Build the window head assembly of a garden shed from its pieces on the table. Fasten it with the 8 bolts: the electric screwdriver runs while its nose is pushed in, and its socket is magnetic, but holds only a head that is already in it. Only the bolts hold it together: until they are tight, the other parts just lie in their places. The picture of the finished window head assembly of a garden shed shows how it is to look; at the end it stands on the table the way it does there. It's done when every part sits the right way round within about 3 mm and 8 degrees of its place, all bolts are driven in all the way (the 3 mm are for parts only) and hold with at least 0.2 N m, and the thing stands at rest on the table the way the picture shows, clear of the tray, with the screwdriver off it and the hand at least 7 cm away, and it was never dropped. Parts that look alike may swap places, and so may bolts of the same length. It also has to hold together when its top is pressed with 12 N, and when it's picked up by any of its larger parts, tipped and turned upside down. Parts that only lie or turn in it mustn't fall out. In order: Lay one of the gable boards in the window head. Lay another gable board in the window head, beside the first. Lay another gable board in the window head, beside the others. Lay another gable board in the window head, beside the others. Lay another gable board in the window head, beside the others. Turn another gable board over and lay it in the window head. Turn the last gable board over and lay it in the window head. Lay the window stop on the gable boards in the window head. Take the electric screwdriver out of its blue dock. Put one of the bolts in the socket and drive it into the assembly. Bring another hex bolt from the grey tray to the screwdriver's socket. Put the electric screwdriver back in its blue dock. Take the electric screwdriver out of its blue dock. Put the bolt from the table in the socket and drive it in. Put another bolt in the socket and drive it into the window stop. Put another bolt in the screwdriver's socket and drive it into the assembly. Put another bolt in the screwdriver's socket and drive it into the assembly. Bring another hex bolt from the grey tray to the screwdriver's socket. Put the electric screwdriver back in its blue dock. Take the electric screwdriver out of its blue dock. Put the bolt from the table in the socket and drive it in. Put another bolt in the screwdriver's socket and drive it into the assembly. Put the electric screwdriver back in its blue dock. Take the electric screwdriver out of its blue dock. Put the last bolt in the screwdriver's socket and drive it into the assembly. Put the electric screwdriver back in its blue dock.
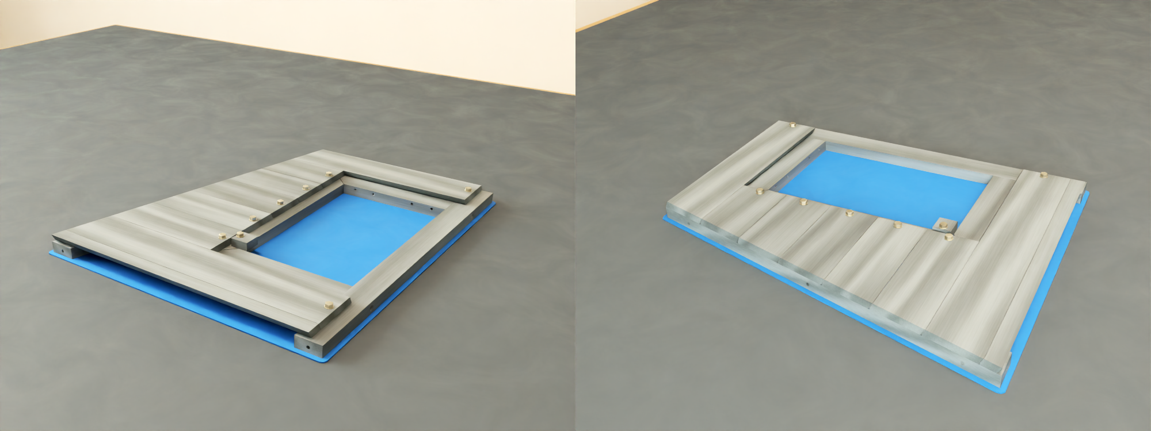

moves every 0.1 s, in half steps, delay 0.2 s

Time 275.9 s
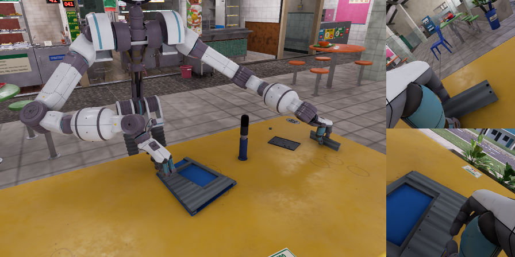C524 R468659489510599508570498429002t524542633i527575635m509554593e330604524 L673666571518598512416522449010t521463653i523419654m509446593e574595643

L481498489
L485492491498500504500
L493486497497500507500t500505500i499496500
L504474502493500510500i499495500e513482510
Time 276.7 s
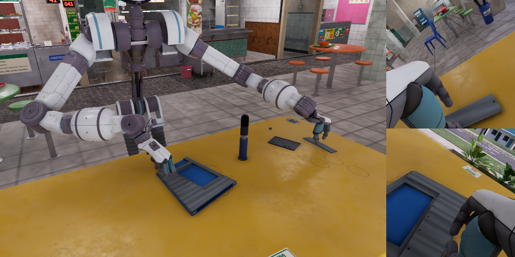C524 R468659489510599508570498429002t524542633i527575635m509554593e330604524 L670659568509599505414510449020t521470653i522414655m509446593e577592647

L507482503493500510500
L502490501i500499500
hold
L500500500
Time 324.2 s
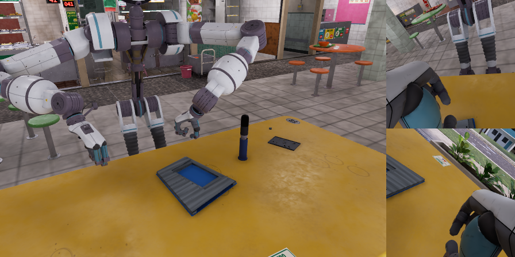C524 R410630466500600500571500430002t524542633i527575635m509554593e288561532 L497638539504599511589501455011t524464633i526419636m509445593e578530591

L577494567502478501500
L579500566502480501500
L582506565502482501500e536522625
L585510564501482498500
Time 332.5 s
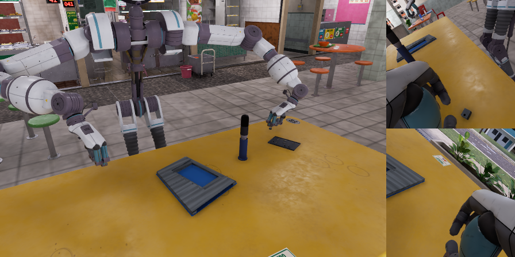C524 R410630466500600500571500430002t524542633i527575635m509554593e288561532 L621666619482598504580513558011t524464633i526419636m509445593e589544679

L502500505498486508500
L500500504499488506500e497510512
L500500504498488508500e494516517
L499502506498486508500
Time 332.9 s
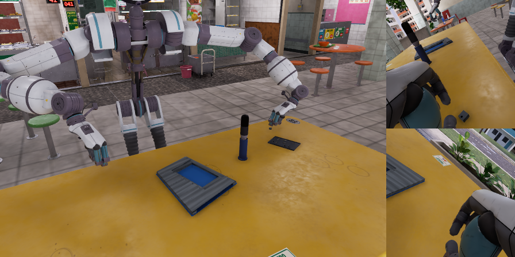C524 R410630466500600500571500430002t524542633i527575635m509554593e288561532 L621666620472596498570522568011t524464633i526419636m509445593e589546679

L501500503499486506500
L503498504501486507500
L501500507501486507500
L499500506501486507500
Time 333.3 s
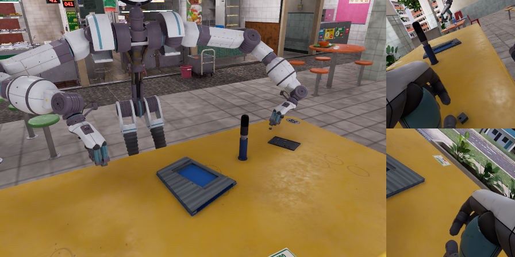C524 R410630466500600500571500430002t524542633i527575635m509554593e288561532 L621666621467594495561525575011t524464633i526419636m509445593e588550683

L500500504501484507500
L500500504502484505500
L499502506504484506500
L500500504504482506500
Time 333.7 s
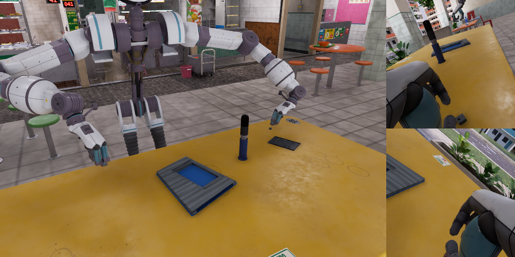C524 R410630466500600500571500430002t524542633i527575635m509554593e288561532 L621666622463593492551527582011t524464633i526419636m509445593e586552688

L500500504504482506500
L499500506503484504500
L499500506503484504500
L500500504505482504500
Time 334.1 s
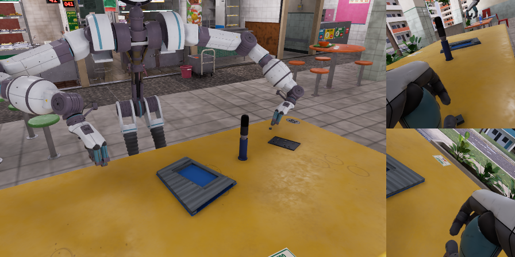C524 R410630466500600500571500430002t524542633i527575635m509554593e288561532 L621665623460591490539527588011t524464633i526419636m509445593e584553693

L500500504505482504500
L500498504503482504500
L498498504504482502500
L500500504505482503500
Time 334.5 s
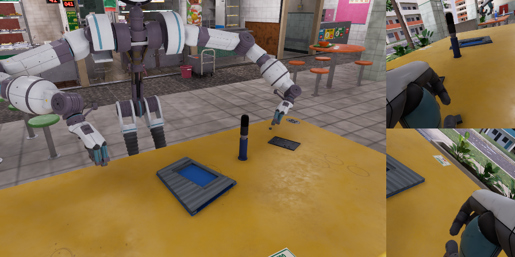C524 R410630466500600500571500430002t524542633i527575635m509554593e288561532 L621665624459590488526524593011t524464633i526419636m509445593e582553698

L500500504505482503500
L500500504505482503500
L498500504506482501500
L500498504504480500500
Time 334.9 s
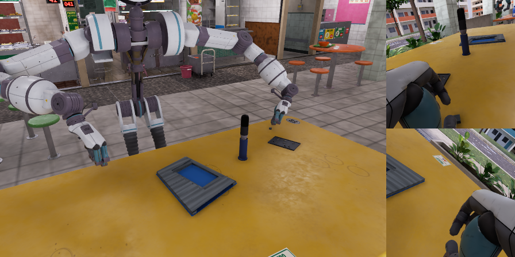C524 R410630466500600500571500430002t524542633i527575635m509554593e288561532 L620665625459590486513521597011t524464633i526419636m509445593e579552704

L497500505506480501500e482496534
L497500505506478501500e477504540
L500500504507476499500e470508545
L498502508509472500500e464512554
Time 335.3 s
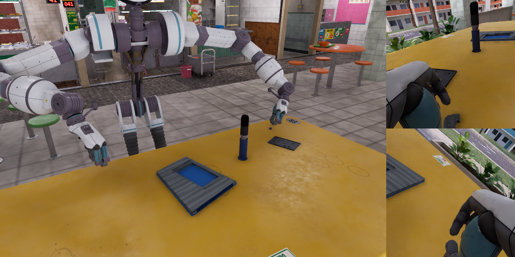C524 R410630466500600500571500430002t524542633i527575635m509554593e288561532 L620665626460590485498516599011t524464633i526419636m509445593e576550710

L497498505510468498500e457514557
L498502510512464497500e454514560
L501490503509464495500e457506553
L496506514512464497500e463502545
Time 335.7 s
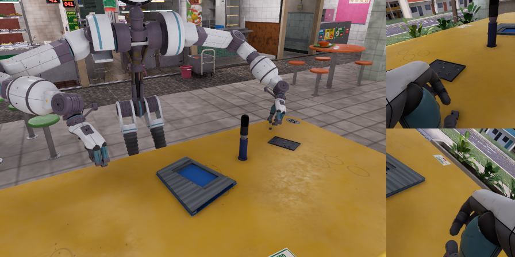C524 R411628465501600499571499430002t524542633i527575635m509554593e288560532 L620664626465592482473508596011t524464633i526419636m509445593e567553722

L499496502510464494500e471490537
L496506509512464494500e481478526
Re500500500 L497502507510466494500e492464516
L499498502507472494500e505454504
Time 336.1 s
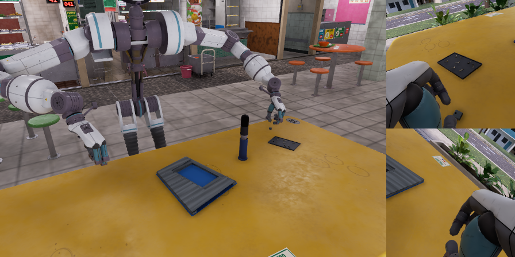C524 R410631466500600501571501430002t525542633i527575635m509554593e288561532 L620666629473595483448501585011t524464633i526419636m509445593e561551730

L493514510508478497500e512462494
L499496497504484495500e510464494
Re500500500 L496504503506486496500
L496506503505486498500e498494504
